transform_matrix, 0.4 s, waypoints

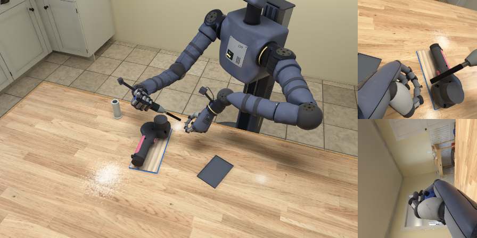R 653 86 335, -21 61 77, 74 61 -28, 0, tips 36 65 102, 20 38 70, 6 36 70, -9 30 65, -21 29 64. L 506 153 140, 27 -72 -64, -70 -61 38, 0, tips 18 -39 105, 20 -51 107, 7 -45 63, -10 -43 56, -22 -42 51. Base. Camera 992 856 1016, -38 -60 -70, -85 53 0
right matrix: 0.633 0.745 -0.211 0.653 -0.512 0.608 0.607 0.086 0.580 -0.276 0.766 0.335; gripper: 0.000; thumb: 0.036 0.065 0.102; index: 0.020 0.038 0.070; middle: 0.006 0.036 0.070; ring: -0.009 0.030 0.065; little: -0.021 0.029 0.064
left matrix: 0.665 -0.697 0.268 0.506 -0.346 -0.605 -0.717 0.153 0.662 0.384 -0.644 0.140; gripper: 0.000; thumb: 0.018 -0.039 0.105; index: 0.020 -0.051 0.107; middle: 0.007 -0.045 0.063; ring: -0.010 -0.043 0.056; little: -0.022 -0.042 0.051
base: 0.000 0.000 0.000

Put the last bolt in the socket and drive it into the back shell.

right matrix: 0.633 0.743 -0.218 0.643 -0.514 0.614 0.599 0.092 0.579 -0.267 0.770 0.329; thumb: 0.034 0.072 0.098; index: 0.020 0.043 0.054; middle: 0.005 0.044 0.052; ring: -0.011 0.046 0.057; little: -0.021 0.039 0.048
left matrix: 0.664 -0.698 0.269 0.505 -0.346 -0.606 -0.716 0.153 0.662 0.383 -0.644 0.141; thumb: 0.019 -0.049 0.099; index: 0.022 -0.039 0.097; ring: -0.011 -0.042 0.056; little: -0.021 -0.041 0.051
